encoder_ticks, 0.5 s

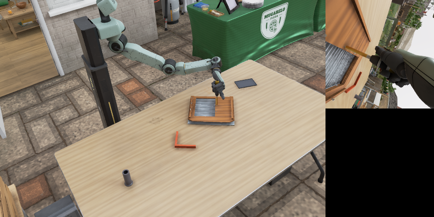R joints 37 55 47 -73 -93 -1, 470 -585 167, -91 -24 -34, 27 -96 -4, 0, tips 80 114 95, 28 39 86, 7 37 71, -15 38 64. Torso joints 484. Base. Camera -449 -1860 1331, 31 71 -63, 88 -47 -10
2464,2673,2580,1215,987,2041,0,80,114,95,28,39,86,7,37,71,-15,38,64,484,0,0,2048

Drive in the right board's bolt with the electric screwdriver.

2465,2670,2572,1214,991,2048,1,79,114,95,28,39,83,6,39,69,-16,40,61,483,0,0,2048
